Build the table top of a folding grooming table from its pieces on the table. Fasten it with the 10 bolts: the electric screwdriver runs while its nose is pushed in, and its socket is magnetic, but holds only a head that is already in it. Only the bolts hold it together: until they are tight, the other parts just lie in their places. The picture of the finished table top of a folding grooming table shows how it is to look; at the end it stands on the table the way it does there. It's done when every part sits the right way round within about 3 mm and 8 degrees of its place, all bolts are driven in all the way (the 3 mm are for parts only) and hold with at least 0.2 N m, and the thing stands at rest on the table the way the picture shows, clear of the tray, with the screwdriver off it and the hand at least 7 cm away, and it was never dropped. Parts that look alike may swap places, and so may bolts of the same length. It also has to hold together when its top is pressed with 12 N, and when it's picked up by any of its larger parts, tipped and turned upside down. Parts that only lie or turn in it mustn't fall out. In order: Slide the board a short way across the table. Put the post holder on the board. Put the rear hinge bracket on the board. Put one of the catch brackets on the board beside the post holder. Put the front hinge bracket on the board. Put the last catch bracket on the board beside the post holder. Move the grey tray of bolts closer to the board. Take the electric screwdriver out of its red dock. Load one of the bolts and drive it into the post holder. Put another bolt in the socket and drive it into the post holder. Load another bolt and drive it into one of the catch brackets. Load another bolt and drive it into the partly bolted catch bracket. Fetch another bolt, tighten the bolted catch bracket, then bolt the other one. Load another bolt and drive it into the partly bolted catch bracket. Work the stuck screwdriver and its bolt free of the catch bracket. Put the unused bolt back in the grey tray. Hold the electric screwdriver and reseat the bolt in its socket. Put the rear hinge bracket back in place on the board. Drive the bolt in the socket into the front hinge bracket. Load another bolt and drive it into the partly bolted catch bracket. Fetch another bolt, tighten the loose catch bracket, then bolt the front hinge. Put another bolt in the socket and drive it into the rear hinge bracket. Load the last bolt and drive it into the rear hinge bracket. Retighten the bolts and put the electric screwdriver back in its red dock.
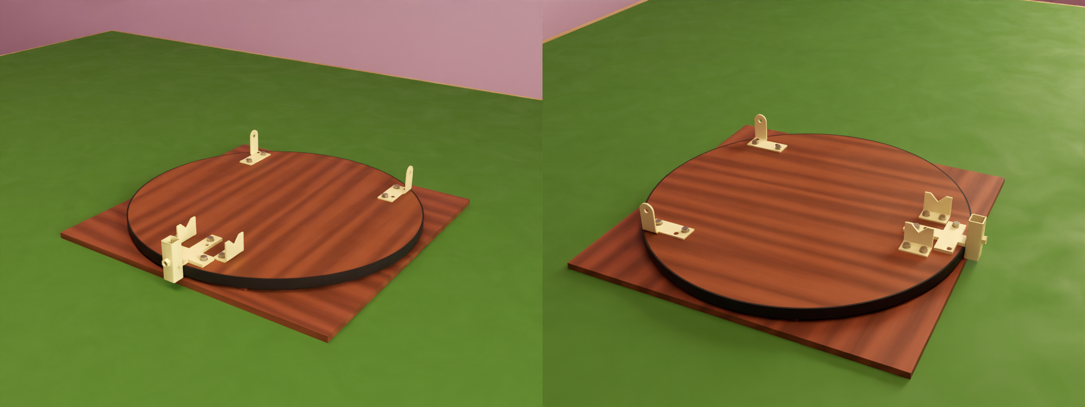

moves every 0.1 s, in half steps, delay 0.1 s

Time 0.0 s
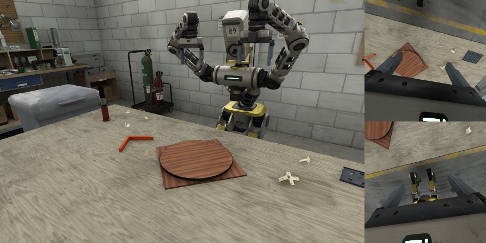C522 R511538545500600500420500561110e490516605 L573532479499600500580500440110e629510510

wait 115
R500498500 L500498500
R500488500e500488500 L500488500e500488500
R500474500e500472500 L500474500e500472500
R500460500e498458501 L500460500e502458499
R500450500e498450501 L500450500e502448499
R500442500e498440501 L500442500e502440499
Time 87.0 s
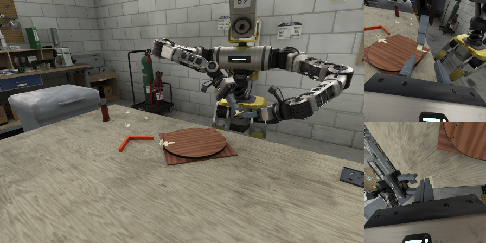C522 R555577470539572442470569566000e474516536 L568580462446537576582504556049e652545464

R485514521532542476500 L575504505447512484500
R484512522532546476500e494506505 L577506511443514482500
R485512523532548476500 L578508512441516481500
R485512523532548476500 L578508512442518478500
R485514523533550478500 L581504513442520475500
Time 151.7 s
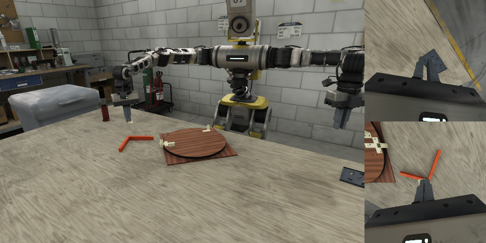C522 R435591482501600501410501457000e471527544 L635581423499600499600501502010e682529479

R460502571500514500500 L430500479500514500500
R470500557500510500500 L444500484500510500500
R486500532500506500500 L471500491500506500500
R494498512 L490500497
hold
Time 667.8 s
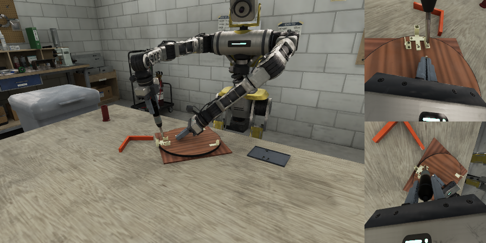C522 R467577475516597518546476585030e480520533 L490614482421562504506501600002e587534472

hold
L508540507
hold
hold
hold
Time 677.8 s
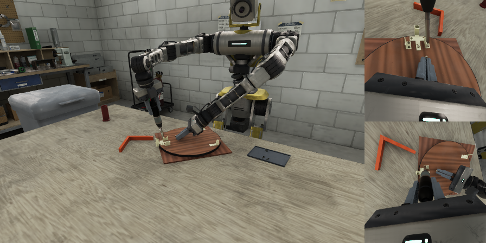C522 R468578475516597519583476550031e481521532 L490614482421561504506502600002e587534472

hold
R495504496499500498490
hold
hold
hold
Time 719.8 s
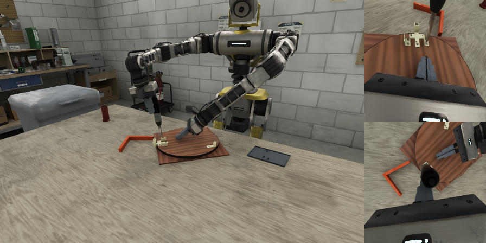C522 R464579476522597508594482470000e473522541 L489614481421562504506501600002e587534472

hold
hold
hold
hold
hold
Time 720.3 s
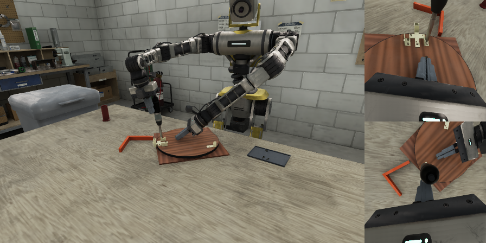C522 R464579476522597508594482470000e473522541 L489614481421562504506501600002e587534472

hold
hold
hold
hold
hold
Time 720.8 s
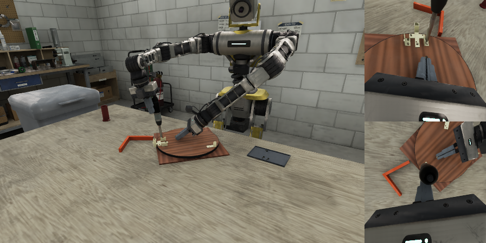C522 R464579476522597508594482470000e473522541 L489614481421562504506501600002e587534472

hold
hold
hold
hold
hold
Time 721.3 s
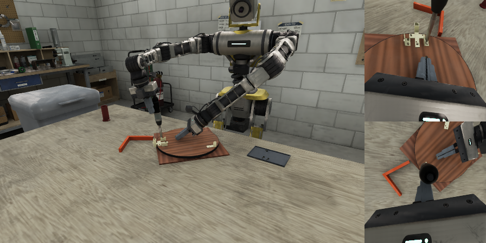C522 R464579476522597508594482470000e473522541 L489614481421562504506501600002e587534472

hold
hold
hold
hold
hold
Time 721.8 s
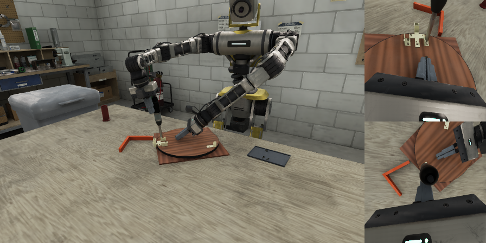C522 R464579476522597508594482470000e473522541 L489614481421562504506501600002e587534472

hold
hold
hold
hold
hold
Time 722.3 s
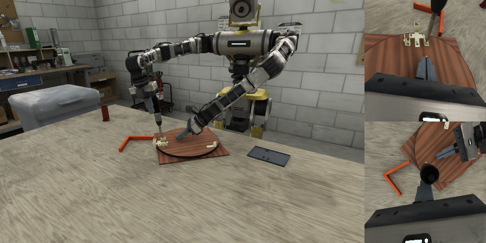C522 R464579476522597508594482470000e473522541 L489614481421562504506501600002e587534472

hold
hold
hold
hold
hold
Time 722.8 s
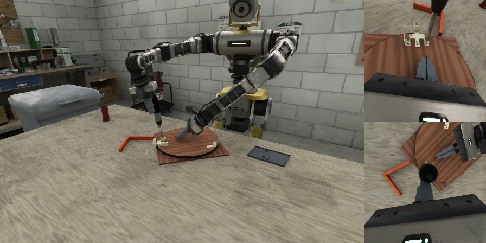C522 R464579476522597508594482470000e473522541 L489614481421562504506501600002e587534472

hold
hold
hold
hold
hold
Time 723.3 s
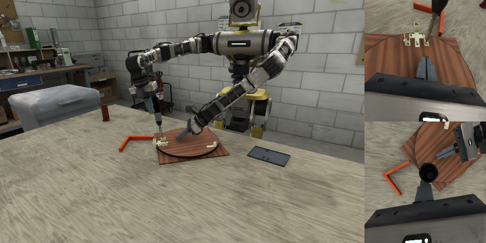C522 R464579476522597508594482470000e473522541 L489614481421562504506501600002e587534472

hold
hold
hold
hold
hold
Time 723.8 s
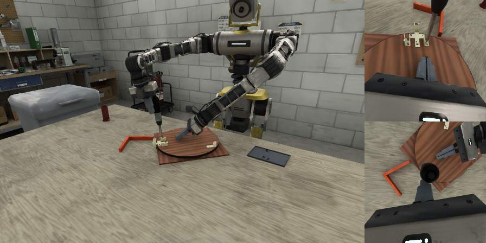C522 R464579476522597508594482470000e473522541 L489614481421562504506501600002e587534472

hold
hold
hold
hold
hold
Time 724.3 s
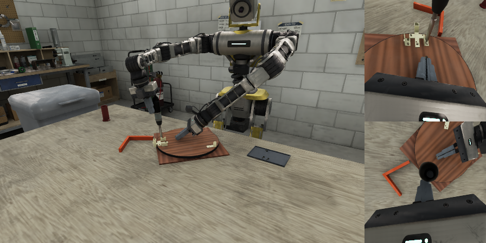C522 R464579476522597508594482470000e473522541 L489614481421562504506501600002e587534472

hold
hold
hold
hold
hold
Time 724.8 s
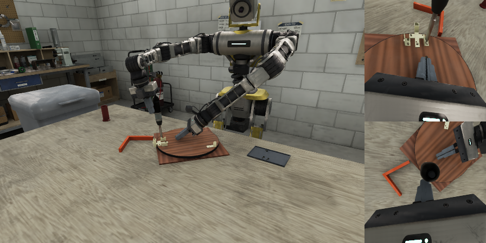C522 R464579476522597508594482470000e473522541 L489614481421562504506501600002e587534472

hold
hold
hold
hold
hold
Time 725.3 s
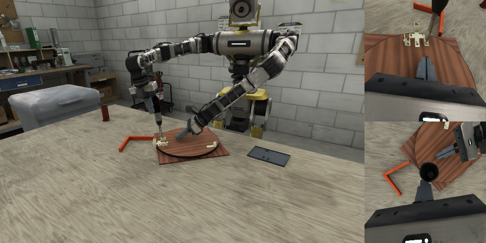C522 R464579476522597508594482470000e473522541 L489614481421562504506501600002e587534472

hold
R500500500500500500514
R500500500500500500510
hold
hold
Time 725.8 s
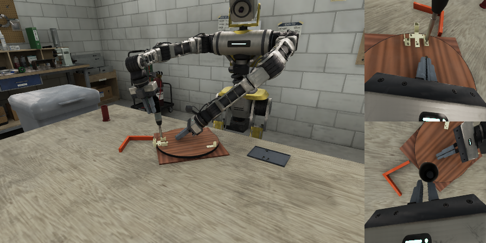C522 R464579476522597508594482470010e473522541 L489614481421562504506501600002e587534472

R500500500500500500524
hold
hold
hold
R500500500500500500528
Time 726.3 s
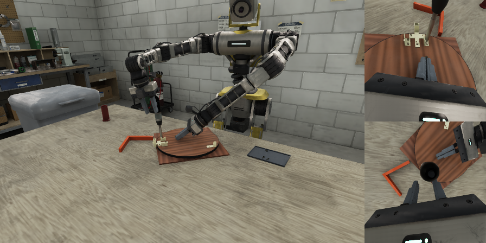C522 R464579476522597508594482470034e473522541 L489614481421562504506501600002e587534472

hold
hold
hold
R500500500500500500513
hold
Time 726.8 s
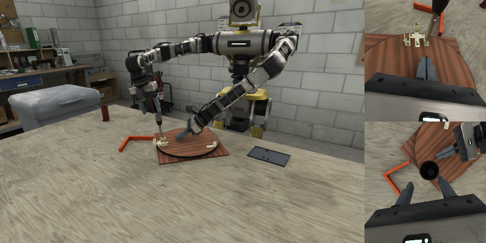C522 R464579476522597508594482470062e473522541 L489614481421562504506501600002e587534472

hold
hold
hold
hold
R500500500500500500504
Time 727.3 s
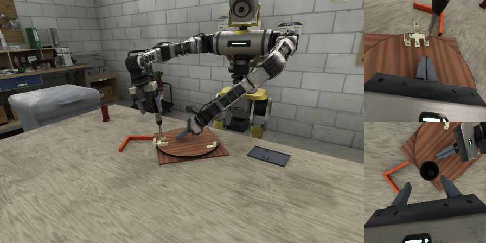C522 R464579476522597508594482470075e473522541 L489614481421562504506501600002e587534472

hold
R500500500500500500497
hold
hold
hold
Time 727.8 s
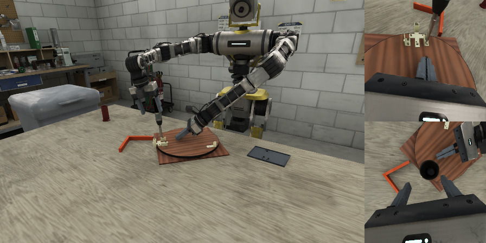C522 R464579476522597508594482470076e473522541 L489614481421562504506501600002e587534472

hold
hold
hold
hold
hold
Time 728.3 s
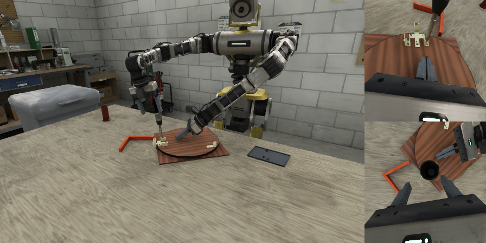C522 R464579476522597508594482470076e473522541 L489614481421562504506501600002e587534472

hold
hold
hold
hold
hold
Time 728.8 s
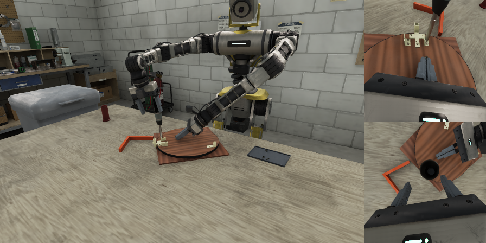C522 R464579476522597508594482470076e473522541 L489614481421562504506501600002e587534472

hold
hold
hold
hold
hold
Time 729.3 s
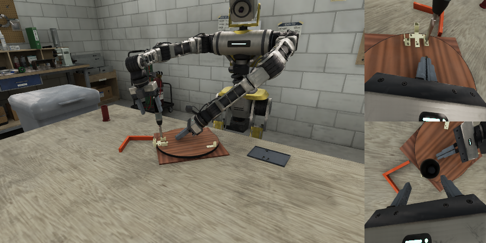C522 R464579476522597508594482470076e473522541 L489614481421562504506501600002e587534472

hold
hold
hold
hold
hold
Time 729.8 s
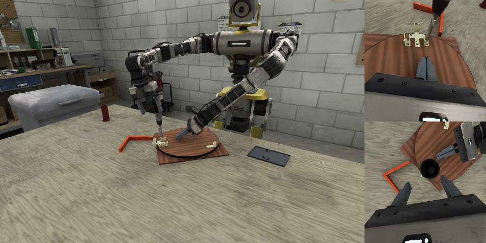C522 R464579476522597508594482470076e473522541 L489614481421562504506501600002e587534472

hold
hold
hold
hold
hold
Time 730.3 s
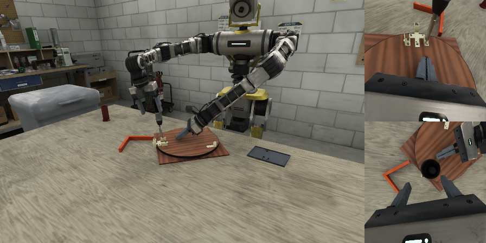C522 R464579476522597508594482470076e473522541 L489614481421562504506501600002e587534472

hold
hold
hold
hold
hold
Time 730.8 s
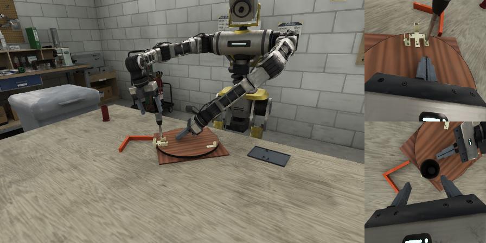C522 R464579476522597508594482470076e473522541 L489614481421562504506501600002e587534472

hold
hold
hold
hold
hold
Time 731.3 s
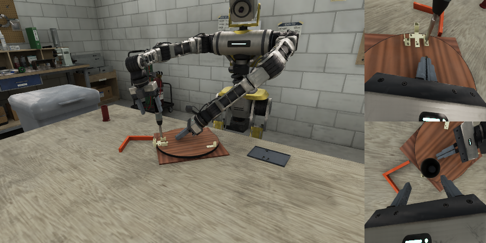C522 R464579476522597508594482470076e473522541 L489614481421562504506501600002e587534472

hold
hold
hold
hold
hold
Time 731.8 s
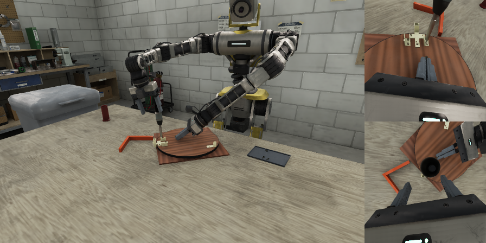C522 R464579476522597508594482470076e473522541 L489614481421562504506501600002e587534472

hold
hold
hold
hold
hold
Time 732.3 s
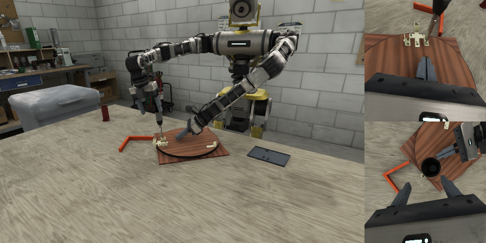C522 R464579476522597508594482470076e473522541 L489614481421562504506501600002e587534472

hold
hold
hold
hold
hold
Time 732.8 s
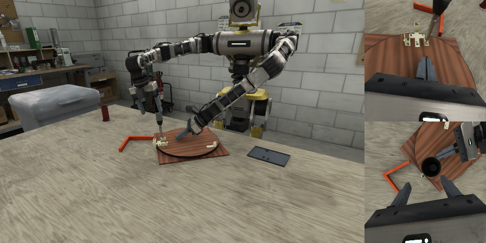C522 R464579476522597508594482470076e473522541 L489614481421562504506501600002e587534472

hold
hold
hold
hold
hold
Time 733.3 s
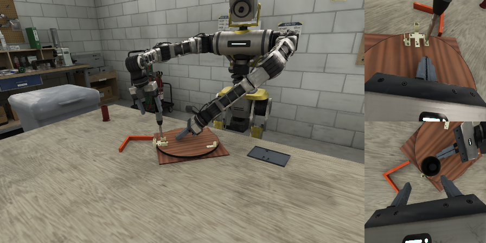C522 R464579476522597508594482470076e473522541 L489614481421562504506501600002e587534472

hold
hold
hold
hold
hold
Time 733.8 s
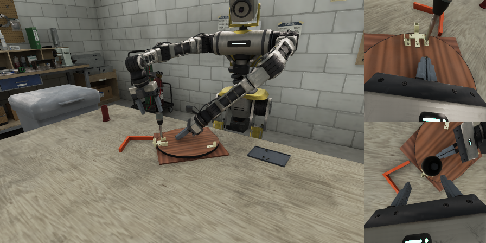C522 R464579476522597508594482470076e473522541 L489614481421562504506501600002e587534472

hold
hold
hold
hold
hold
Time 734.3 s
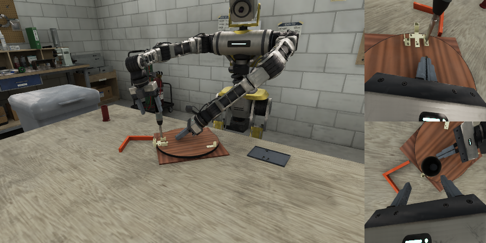C522 R464579476522597508594482470076e473522541 L489614481421562504506501600002e587534472

hold
hold
hold
hold
hold
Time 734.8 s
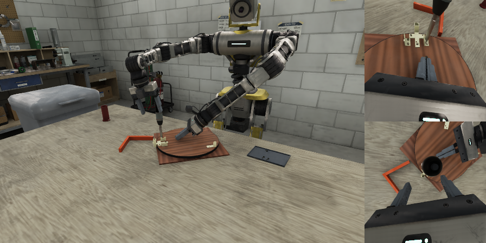C522 R464579476522597508594482470076e473522541 L489614481421562504506501600002e587534472

hold
hold
hold
hold
hold
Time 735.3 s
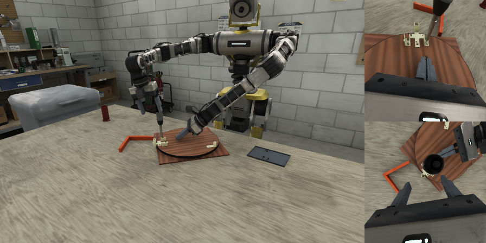C522 R464579476522597508594482470076e473522541 L489614481421562504506501600002e587534472

hold
hold
R500498500
R501490502 L500496500
R500480503 L500492500
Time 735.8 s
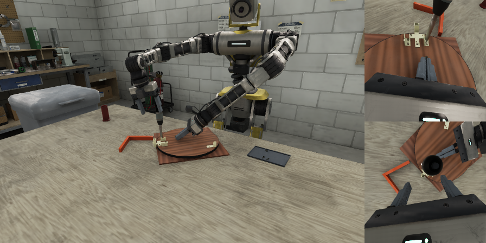C522 R464579476522597508594482470076e473522541 L489614481421562504506501600002e587534472

R500466500 L504488499500500497500
R502454499 L512488499501500494500
R502444499 L522488499500500490500
R498442501 L530492500499500486500
R499448506496498498500 L537498500499500481500
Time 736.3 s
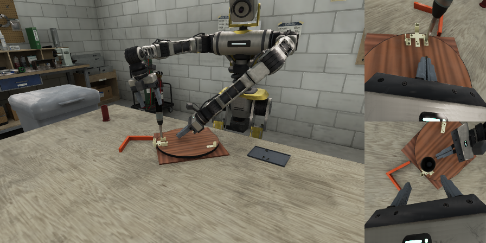C522 R464569477522597508594482470076e472517541 L492611481424565505506500600002e586527471

R499460508489496498500 L542502497499500478500
R499478516480494497500 L540504498499500478500
R500490520474492494500 L533504498500500483500
R500502527467490492500 L523508501499500488500
R500506527462488493500 L513510498498500494500
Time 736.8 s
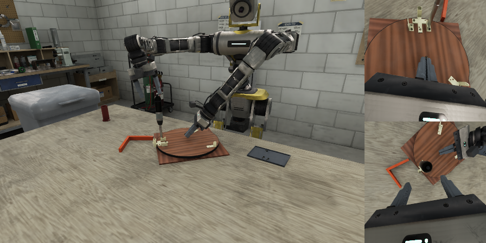C522 R464560480524597496594476477076e466515552 L502612481436577504506500600002e582513473

R498508528462488495500 L507512500
R498506528462490498500 L503512500
R498506528462490498500 L500508500
R500504527462490498500 L500504500
R500506524463490500500 L500502500
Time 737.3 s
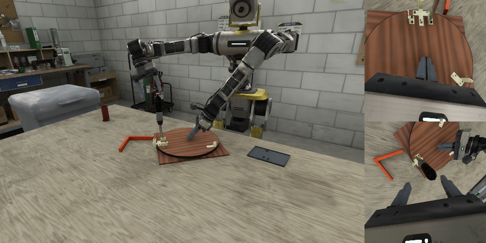C522 R464562487529589465595468497076e458521577 L504614481438579503506500600002e581514473

R500510520461492501500
R502514513460492502500
R506518508461494504500
R507522502461494504500
R507524500461494504500
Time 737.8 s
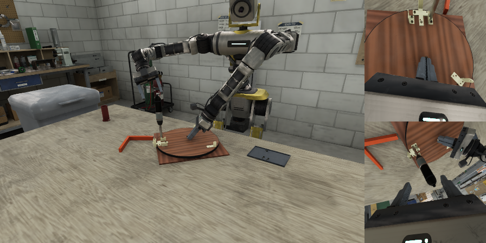C522 R465565492530572438595473515076e459524597 L504615481438578503506501600002e581514473

R507524500462494505500
R507522502461496508500
R505522504461498508500
R507524502461498508500
R504524502464500509500
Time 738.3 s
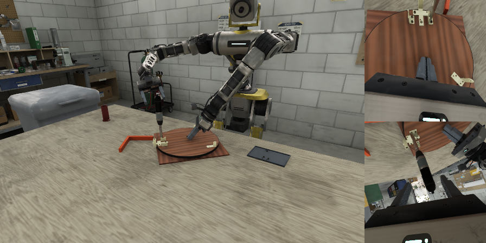C522 R467571492530548418595486527076e461527607 L504615481438578503506501600002e581514473

R504520502470500510500
R503514500478500507500
R503508500485500503500
R500504500
R500502500498500501500
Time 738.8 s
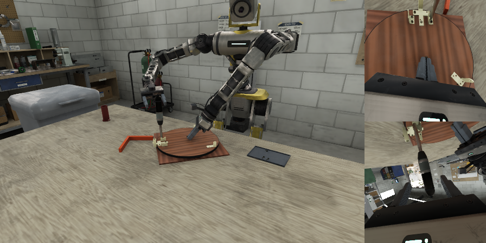C522 R467576493527529408596499528076e465536610 L504615481438578503506501600002e581514473

hold
hold
hold
hold
hold
